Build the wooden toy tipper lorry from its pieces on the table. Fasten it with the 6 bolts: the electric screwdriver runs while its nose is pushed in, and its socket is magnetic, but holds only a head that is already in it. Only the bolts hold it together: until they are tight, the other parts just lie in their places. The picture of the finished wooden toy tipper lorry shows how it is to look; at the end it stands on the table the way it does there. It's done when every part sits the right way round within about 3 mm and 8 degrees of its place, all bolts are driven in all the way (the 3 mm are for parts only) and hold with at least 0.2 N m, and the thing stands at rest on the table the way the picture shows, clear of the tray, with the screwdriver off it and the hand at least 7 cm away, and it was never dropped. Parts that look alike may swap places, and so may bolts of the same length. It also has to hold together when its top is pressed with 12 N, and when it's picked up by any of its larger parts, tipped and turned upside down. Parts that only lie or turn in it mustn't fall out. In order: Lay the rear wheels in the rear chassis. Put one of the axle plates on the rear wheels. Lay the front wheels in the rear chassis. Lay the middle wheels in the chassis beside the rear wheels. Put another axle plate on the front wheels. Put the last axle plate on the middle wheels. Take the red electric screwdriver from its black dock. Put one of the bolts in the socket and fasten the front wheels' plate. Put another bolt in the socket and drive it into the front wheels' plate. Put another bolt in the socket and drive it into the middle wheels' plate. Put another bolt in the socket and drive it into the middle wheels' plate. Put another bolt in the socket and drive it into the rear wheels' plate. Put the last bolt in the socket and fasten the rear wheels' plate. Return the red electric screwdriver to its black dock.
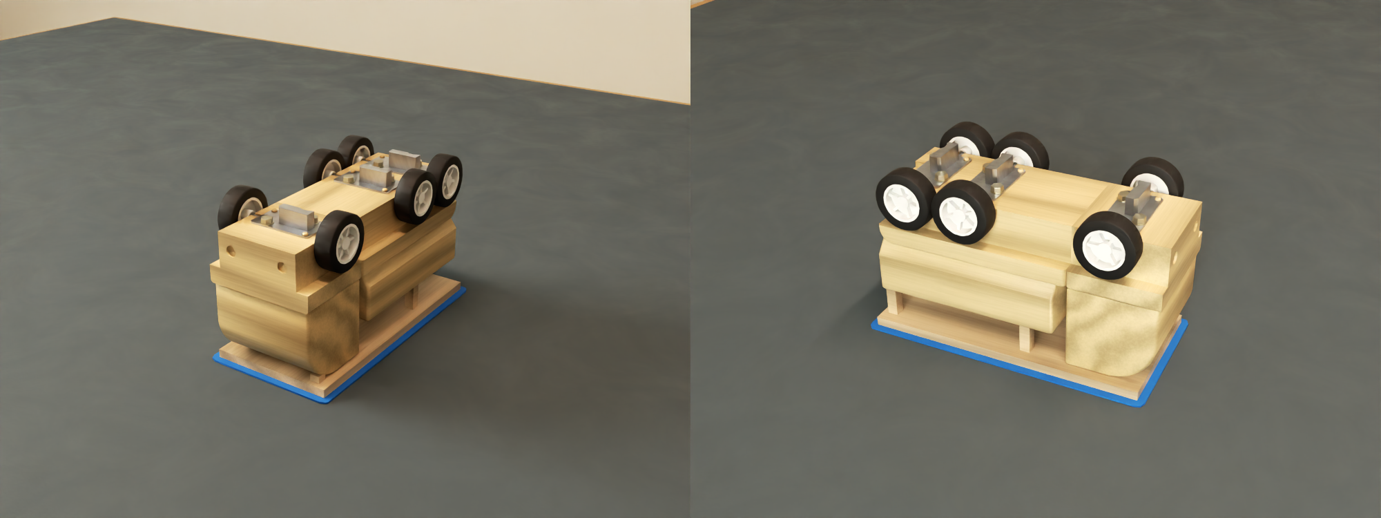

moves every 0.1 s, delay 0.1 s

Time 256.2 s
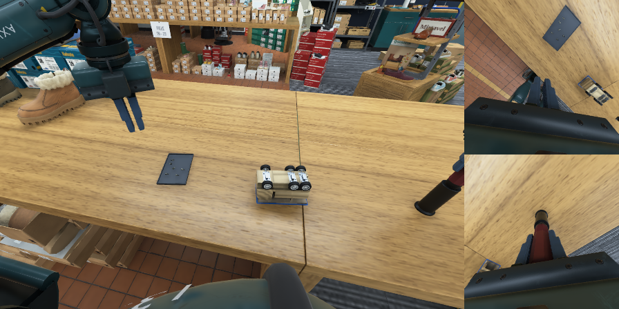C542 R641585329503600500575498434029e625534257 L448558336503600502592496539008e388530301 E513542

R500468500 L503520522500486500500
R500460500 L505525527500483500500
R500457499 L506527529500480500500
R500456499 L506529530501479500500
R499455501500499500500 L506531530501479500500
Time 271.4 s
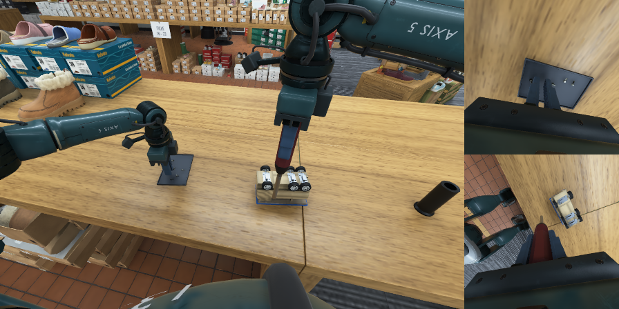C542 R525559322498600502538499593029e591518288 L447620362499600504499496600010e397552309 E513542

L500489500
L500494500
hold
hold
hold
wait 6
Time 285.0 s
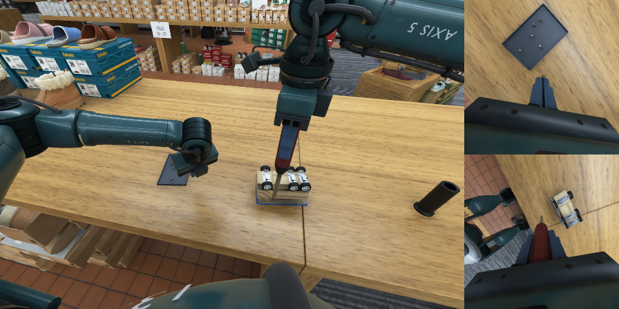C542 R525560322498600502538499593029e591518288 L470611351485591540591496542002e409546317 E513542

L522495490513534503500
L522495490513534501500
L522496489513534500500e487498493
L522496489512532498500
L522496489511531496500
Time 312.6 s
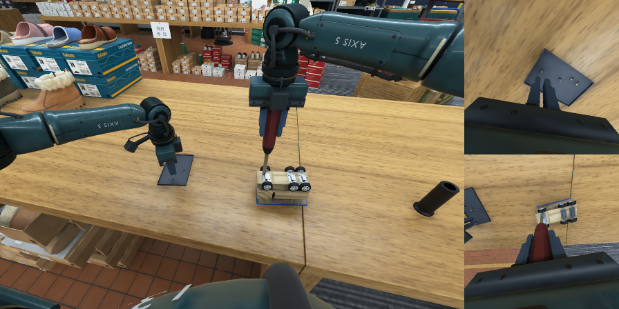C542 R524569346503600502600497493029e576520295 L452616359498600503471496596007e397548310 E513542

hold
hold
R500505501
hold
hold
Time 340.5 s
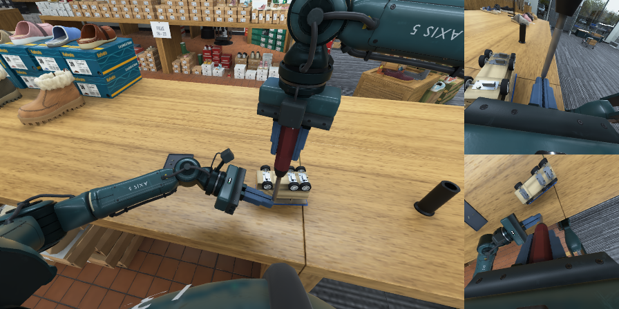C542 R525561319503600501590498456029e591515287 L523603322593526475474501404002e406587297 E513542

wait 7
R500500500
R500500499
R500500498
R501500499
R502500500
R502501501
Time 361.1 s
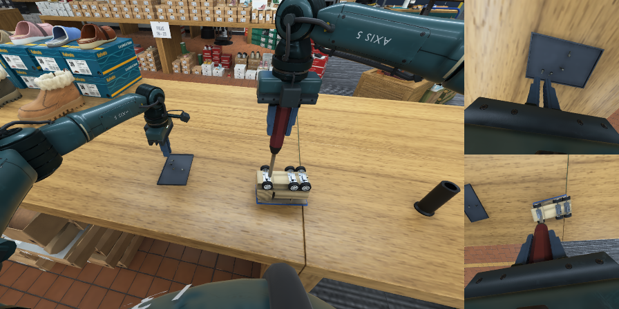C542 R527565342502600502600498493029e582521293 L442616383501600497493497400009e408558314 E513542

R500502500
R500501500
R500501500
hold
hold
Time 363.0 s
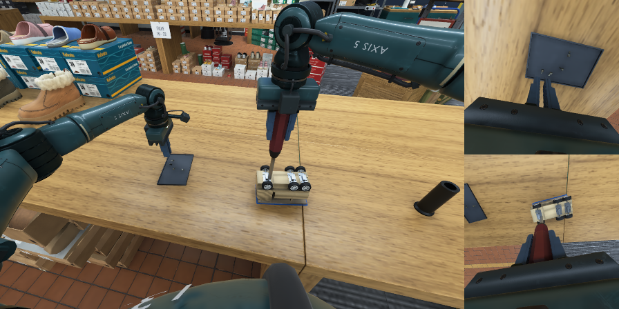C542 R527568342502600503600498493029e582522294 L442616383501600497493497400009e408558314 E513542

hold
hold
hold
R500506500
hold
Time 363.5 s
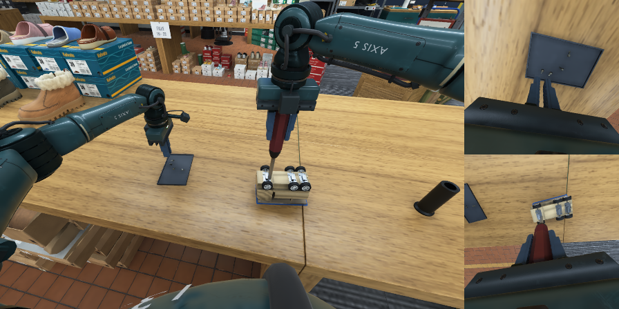C542 R527568342502600503600498493029e582522294 L442616383501600497493497400009e408558314 E513542

hold
hold
R500506500
hold
hold
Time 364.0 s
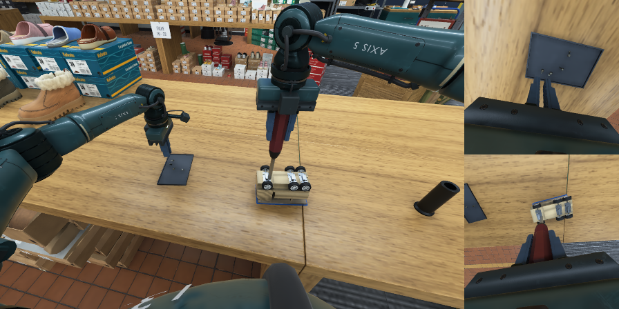C542 R527568342502600503600498493029e582523294 L442616383501600497493497400009e408558314 E513542

hold
R501506501
hold
R500506500
R500506500
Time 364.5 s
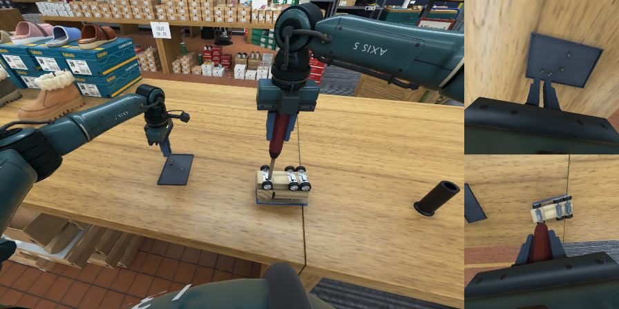C542 R527568342502600502600498493029e582523294 L442616383501600497493497400009e408558314 E513542

hold
hold
hold
R500506500
hold
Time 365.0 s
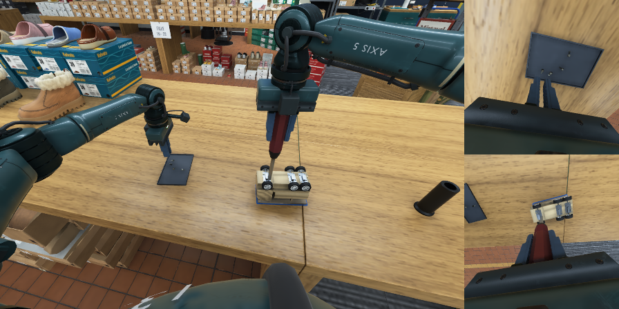C542 R527569342502600503600498493029e582523294 L442616383501600497493497400009e408558314 E513542

hold
hold
R500506500
hold
hold
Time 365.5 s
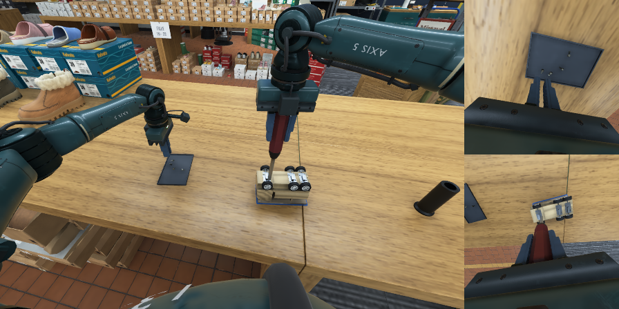C542 R527569342502600503600498493029e582523294 L442616383501600497493497400009e408558314 E513542

hold
hold
Re501514503
hold
hold
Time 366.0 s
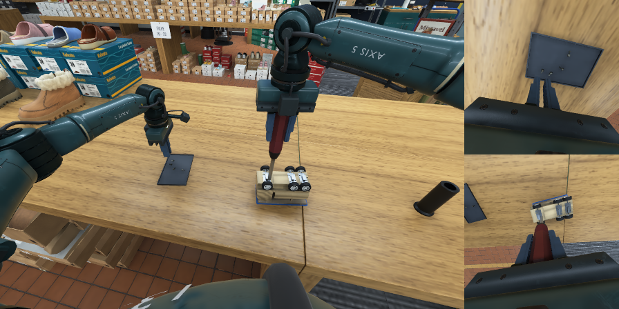C542 R527569342503600503600498493030e583525294 L442616383501600497493497400009e408558314 E513542

hold
hold
hold
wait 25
L500501500500500501500
R500505500 L500503500500501505500
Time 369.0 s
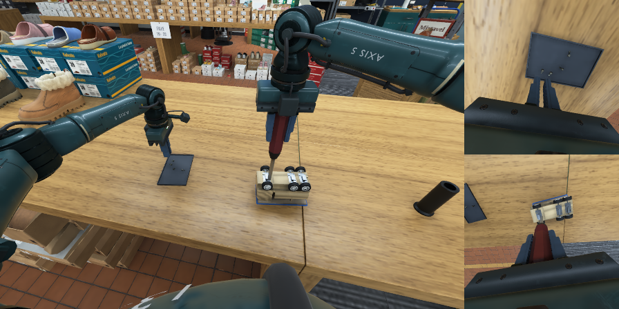C542 R527569342502600503600498493030e583526294 L442616383500600497493497400009e408558314 E513542

R500503500 L500506501500502509500
R500500500 L500509502501503512500
R500497500 L499511501501503513500
R500492500 L500512501501503511500
R500486499500499500500 L500511501501502508500
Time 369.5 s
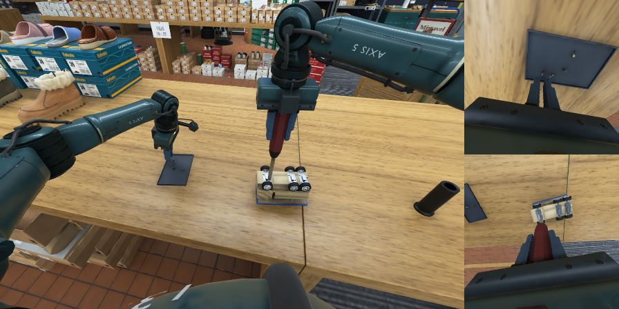C542 R527568342502600502600498493030e582525294 L442621383481598498489496401009e413559316 E513542

R500481497500496500500 L500507500500501504500
R500481494500491500500 L500505500
R500483490500483500500 L500504500
R499487485500476500500 L500502500501500500491
R499490482500471500500
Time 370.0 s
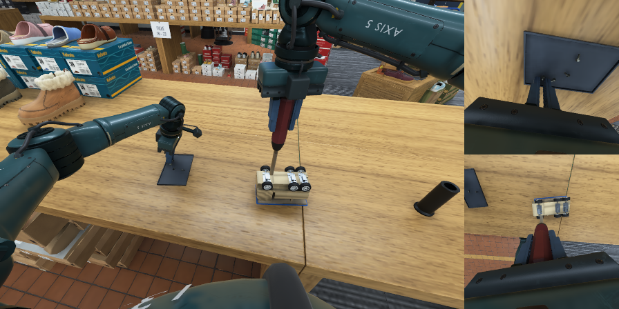C542 R527559338502600503599498513030e583522293 L442624383476597499488496401008e416560318 E513542

R499494482500468500500e508496495
R499498482500469500500e508490493
R498500481500469500500 Le500497501
R498501481500468500500
R499503482499468500500
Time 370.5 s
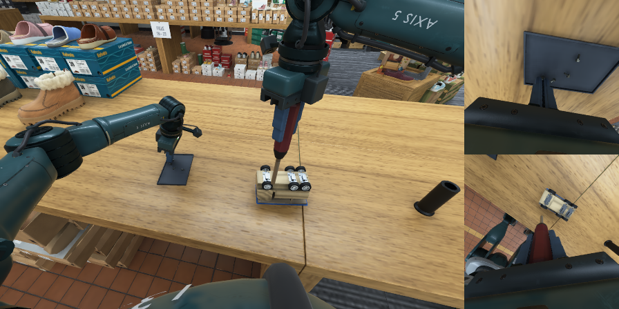C542 R526557329499600504574498567030e587518290 L442624384476597499488496401002e416560318 E513542

R499504484499472500500
R499503487500478500500
R500502491500484500500
R500501495500490500500
hold
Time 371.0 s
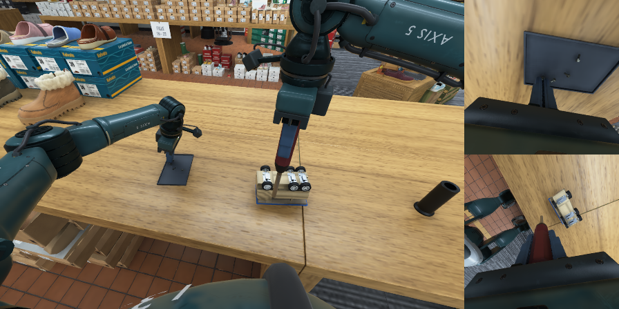C542 R525559322498600502539499592030e591521289 L442624383476597499488496401002e416559318 E513542

R500500499500499500500
hold
R500499500
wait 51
L500499500
L500495500
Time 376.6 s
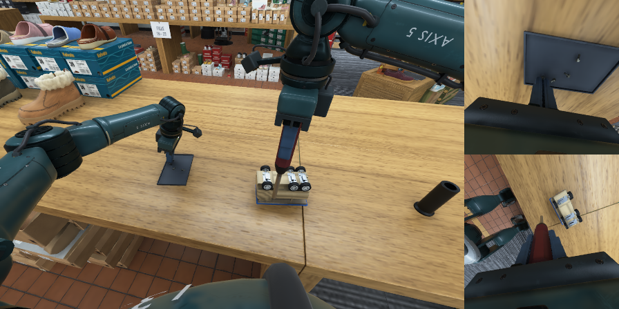C542 R525559322498600502537499593030e591522289 L442624383476597499488496401002e416559318 E513542

L501489499
L504483496499500498500
L510480492499501495500
L517480486498501491500
L525483479497501487500
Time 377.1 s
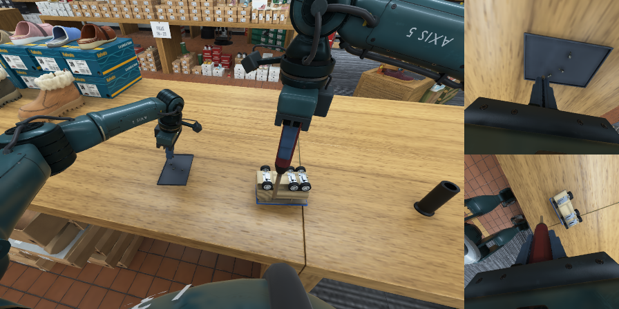C542 R525559322498600502537499593030e591522289 L444617382480598499487496401002e413557317 E513542

L532488473497501483500
L538491469496501480500
L540492469496501479500
L542493468496501479500
L542494467496502478500
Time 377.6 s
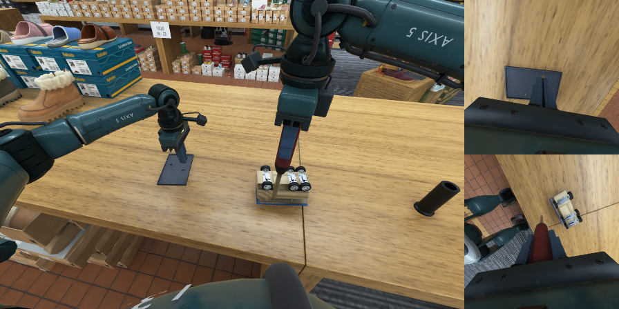C542 R525559322498600502537499593030e591522289 L462610367512599493483495402002e404558312 E513542

L541494468496502479500
L539493469496501480500
L538494469497501480500
L539494467497501479500
L541494467496502479500
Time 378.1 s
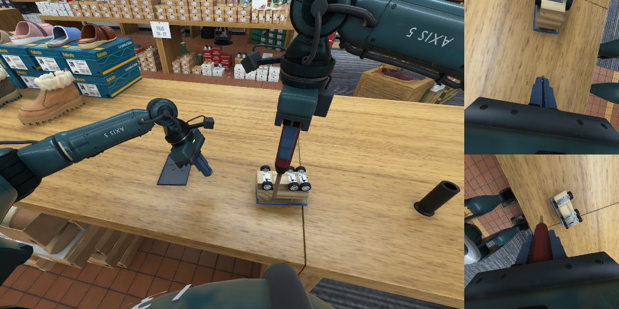C542 R525559322498600502537499593030e591522289 L484607349548587486479496402002e399564306 E513542

L541494467496502479500
L540495468496501479500
L539496469497501480500
L537496473498501483500
L534497478498501487500
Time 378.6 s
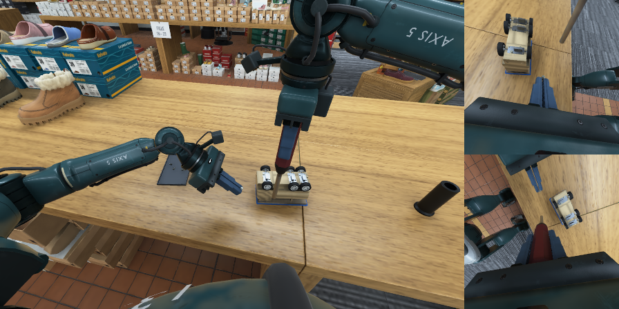C542 R525559322498600502537499593030e591522289 L506604331577561479475499403002e399575301 E513542

L530498485498501492500
L525498490499501496500
L518498494500500498500
L511499496
L505499498
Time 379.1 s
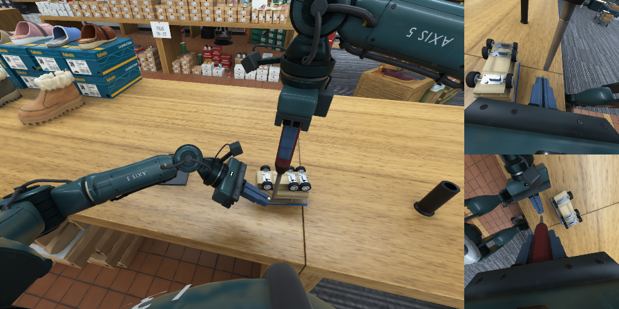C542 R525559322498600502537499593030e591522289 L521603323584549477474500404002e407582302 E513542

hold
hold
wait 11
R499500500
R499501501
R499502501
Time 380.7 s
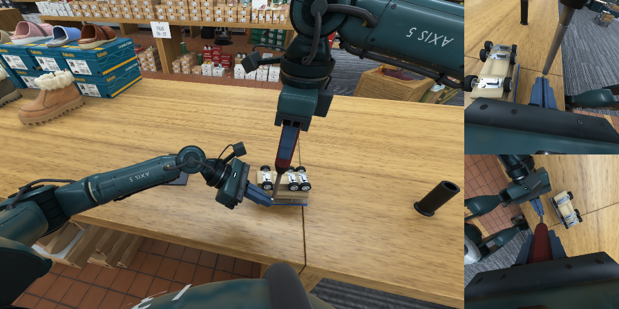C542 R525559322498600502537499593030e591522289 L522603323584549477474500404002e407582302 E513542

R499502501
R499502500
R500503500
hold
R501501500
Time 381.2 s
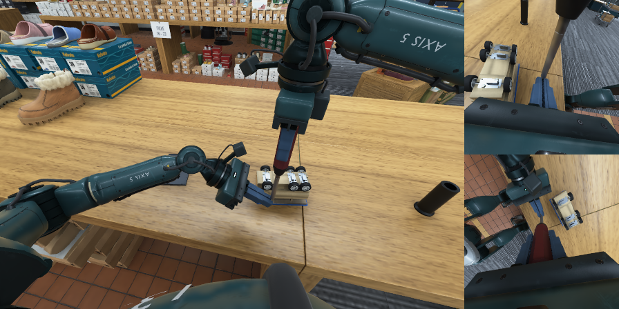C542 R525561322498600502537499593030e591522290 L522603323584548477474500404002e407582302 E513542

hold
R500500501
hold
R498500500
R498500498
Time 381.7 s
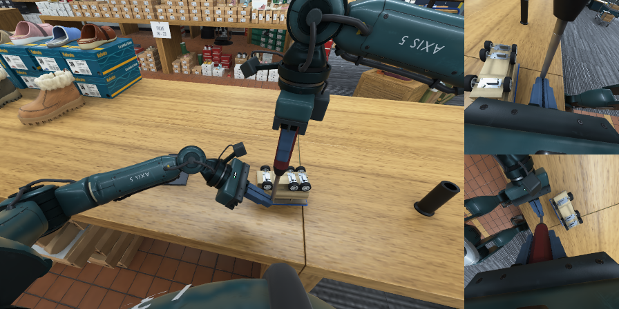C542 R525561323498600502537499593030e591523290 L522603323584549477474500403002e408582302 E513542

hold
R501500498
R502499498
R502500500
R501500501
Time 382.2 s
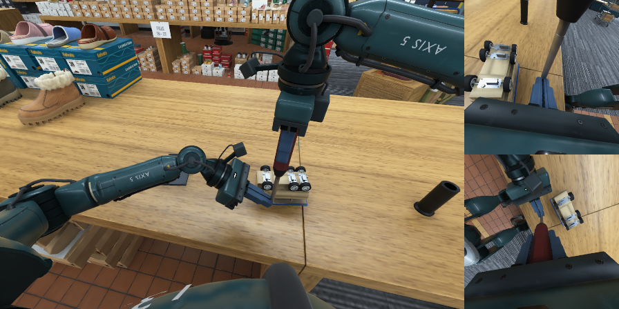C542 R525561322498600503537498593030e591523290 L522603323584549477474500404002e408582302 E513542

hold
R499500500
hold
hold
hold
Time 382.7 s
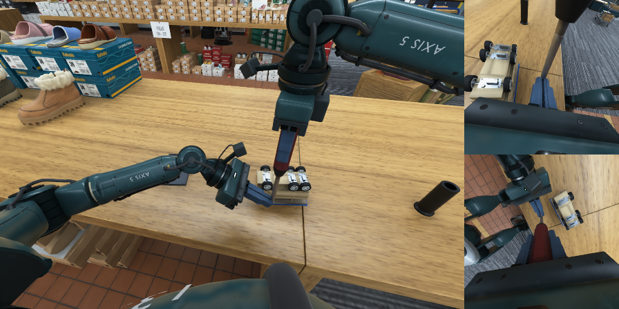C542 R525562322498600502537499593030e591523290 L522603323584549477474500404002e408582302 E513542

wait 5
R500499500500501500500
R500499500500504500500
R500500499500510500500
R500500499500515500500
R500500499500519500500
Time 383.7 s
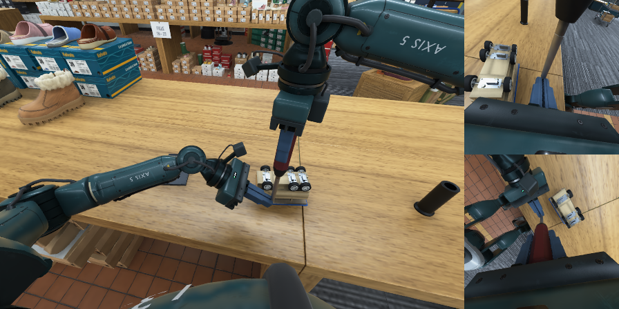C542 R525562322498600503547498588030e591522290 L522603323584549477474500404002e408582302 E513542

R500500499500522500500
R500499499500523500500
R500499499499523500500
R500499499499524500500
R500499500499526500500
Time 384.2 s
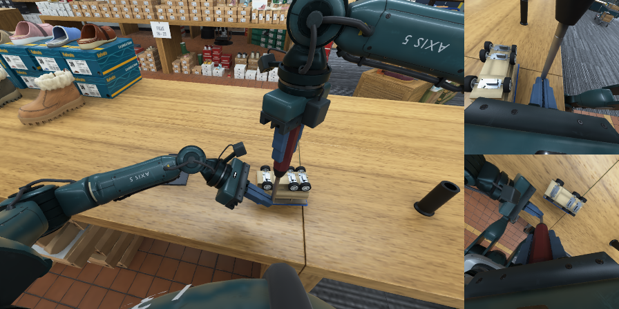C542 R525562321500600503579498561030e591521289 L522603323584548477474500404001e408582302 E513542

R499499500499525500500
R499499500499524500500
R499499500500525500500e499492498
R500498500500525500500
R500498499499523500500
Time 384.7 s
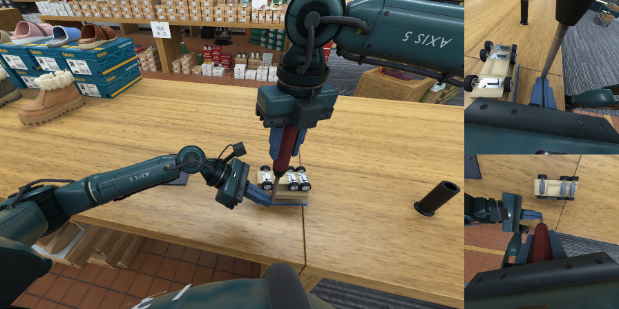C542 R525562321502600503599498516030e591518288 L522603323584548477474500404001e407582302 E513542

R500499500499519500500
R500499500500513500500
R500499499500508500500
R500499499500502500500
R500500500500497500500
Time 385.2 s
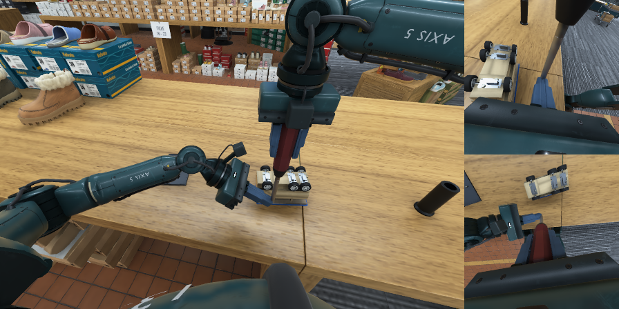C542 R525562320502600502599498489030e591517288 L522603323584548477474500404000e407582302 E513542

R499500500
R500500500499498500500
hold
hold
hold
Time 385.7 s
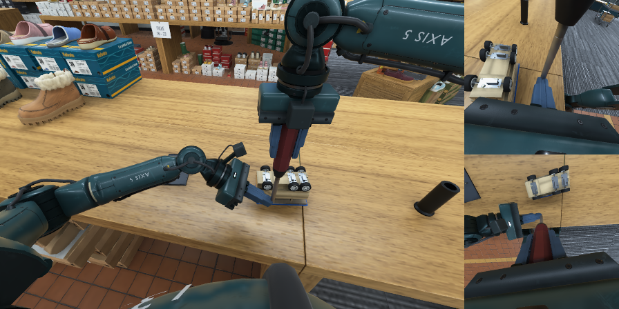C542 R525562320502600502600498493030e591517288 L522603323584549477474500404000e407582302 E513542

R499499499500500500500
hold
hold
R500499500
hold
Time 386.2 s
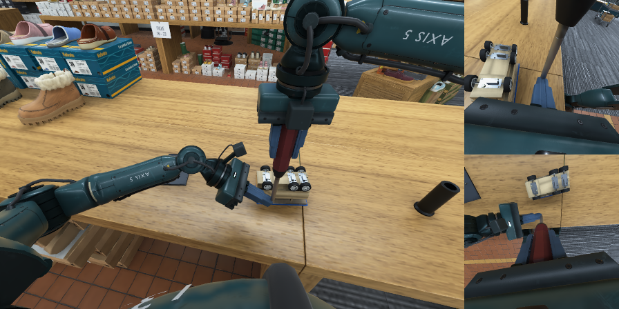C542 R525562320503600502600497493030e590517288 L522603323584549477474500404000e407582302 E513542

hold
L500500500500500500514
L500500500500500500509
hold
hold
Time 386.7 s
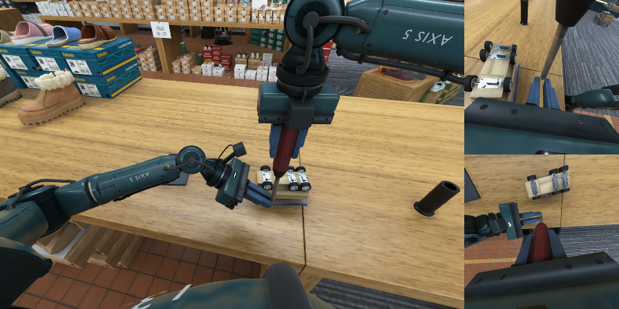C542 R525562320503600502600498494029e590517288 L522603323584548477474500404008e407582302 E513542

R500497500 L497501500
R499494500 L490502502
R499492500 L489502502
R500491500 L494501501
R500493500
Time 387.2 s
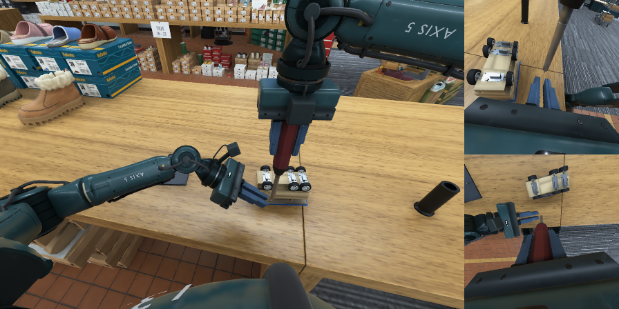C542 R525560320502600502600498494029e590516288 L519604324585548477474500403008e405582301 E513542

R500496500
hold
hold
hold
hold
hold
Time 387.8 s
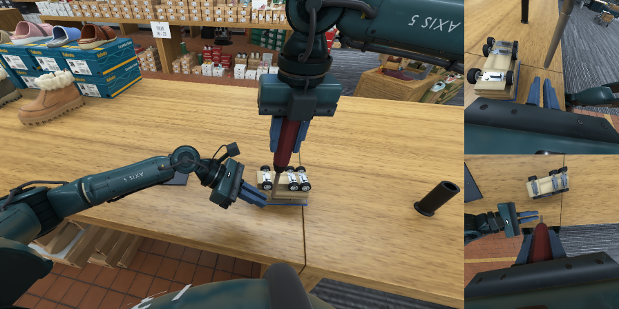C542 R525559320502600502600498493029e590515288 L519604324584548477474500403008e405582301 E513542

hold
hold
hold
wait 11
R500498500 L498500500
R501496501 L495501501
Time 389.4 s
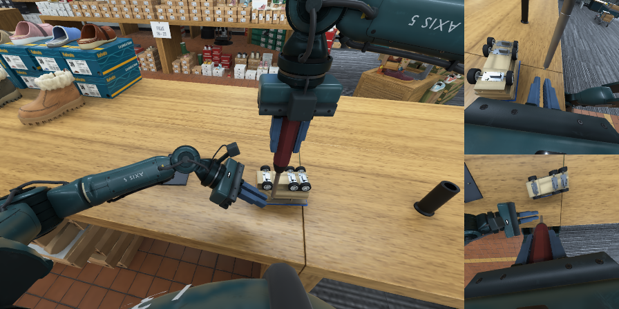C542 R525559320502600502600498493029e590515288 L519604324584548477474500403008e405582301 E513542

R503495504 L489501503501502501500
R507494510 L481500507504505502500
R512495518 L472498513508511504500
R517498526 L464497519512519507500
R521502532 L460497524516524508500
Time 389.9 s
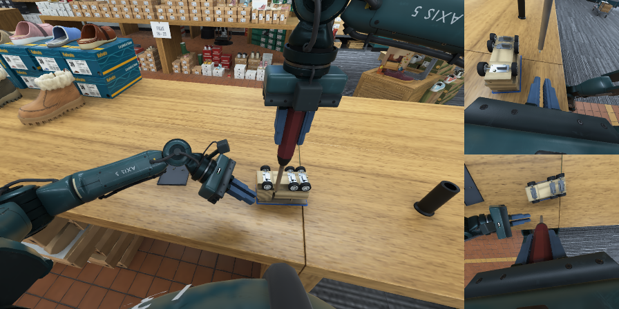C542 R528556325502600502600498494029e590515288 L510603327581553473465505406008e402579300 E513542

R523503536 L459497527518527509500
R521505534 L459498529519529510500
R517507528 L458499531519529511500
R514510520 L458500531519528511500
R508512511 L460502531520529510500
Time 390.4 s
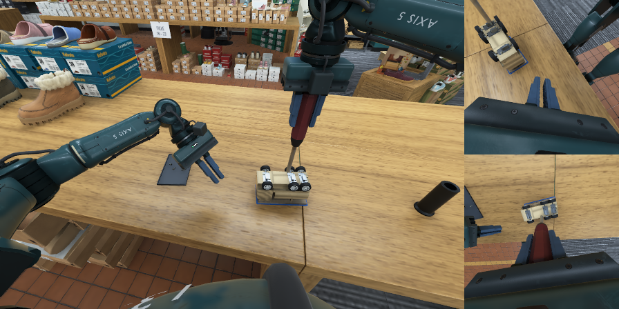C542 R539559342502600501600498493029e589519290 L489602342552576461423522440008e405569308 E513542

R504511505 L461504532520529510500
R502508502 L460506533520528511500
R500504500 L460507534520528511500
L459508534520529511500
L460510533519528511500
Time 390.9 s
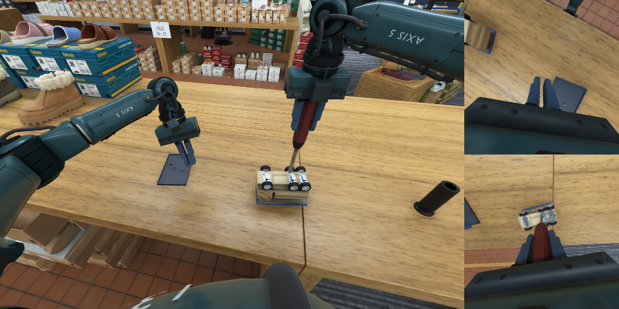C542 R542565346502600502600498494029e589522290 L468603359518595475402518497008e408561313 E513542

R500499500 L464513530517525509500
L472516525514520507500
L483519515510513505500
L492519507505506503500
L497514503502502501500
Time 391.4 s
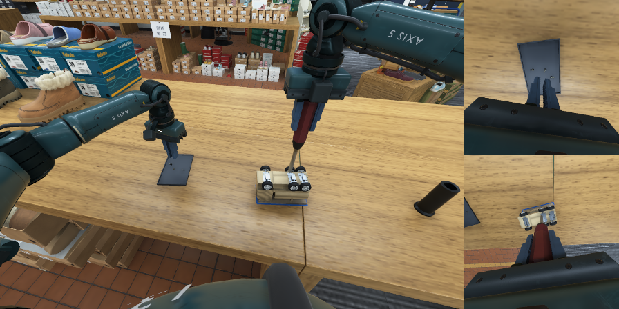C542 R542565346502600502600498493029e589522290 L451611372498600499408498540008e405559312 E513542

L500509502
hold
hold
hold
hold
hold
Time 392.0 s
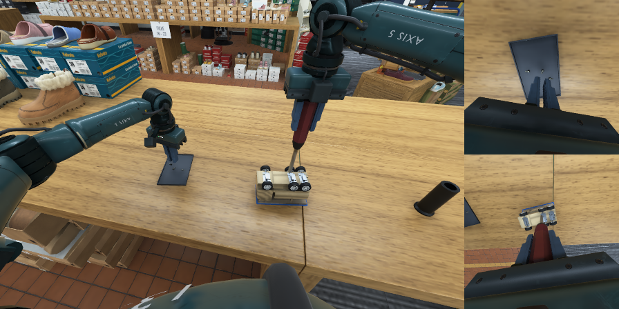C542 R542565346502600502600498493029e589522290 L451616373497600501409496542008e405560312 E513542

hold
hold
hold
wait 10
R500500499
R500501499
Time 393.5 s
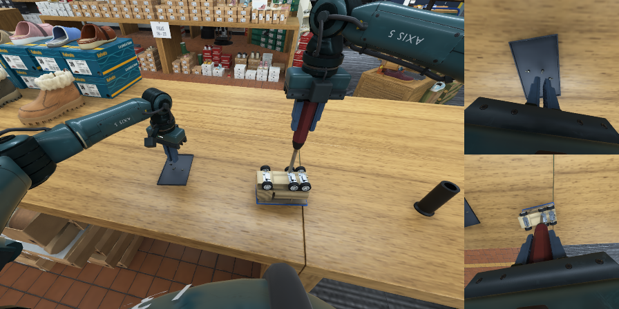C542 R542565346502600502600498494029e589522290 L451616373497600501409496542008e405560312 E513542

R501502500
R501503500
R500503500
hold
R499502500
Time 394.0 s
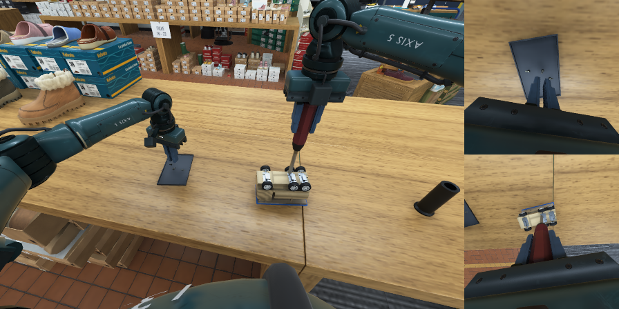C542 R542566346502600502600498493029e590522290 L451616373497600501409496542008e405560312 E513542

hold
hold
R500502500
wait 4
R500500500
R500499500
R500498500
hold
R500499500
R500500500
R500501500
R499502500
hold
